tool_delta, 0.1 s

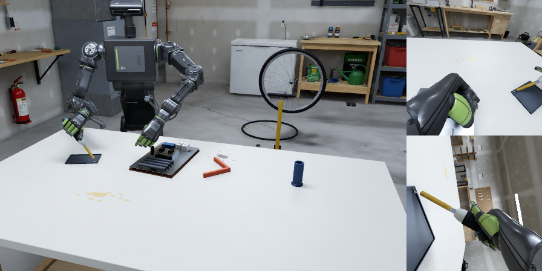R -624 600 1503, -59 60 -54, 36 -41 -84, 0, tips 65 96 78, 21 30 70, 5 29 60, -11 28 55, -27 37 70. L -295 618 1492, -62 77 15, 11 -10 99, 0, tips 21 -44 80, 17 -47 124, 6 -44 74, -10 -40 66, -22 -38 60. Base. Camera 1476, 0 36 93, 100 0 0

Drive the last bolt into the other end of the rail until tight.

R504485519493513512501t499499502i500500497m500502499r500501498l500501497 L500500500500500500500t500500500i500500500m500500501r500500500l500500500 B500500500
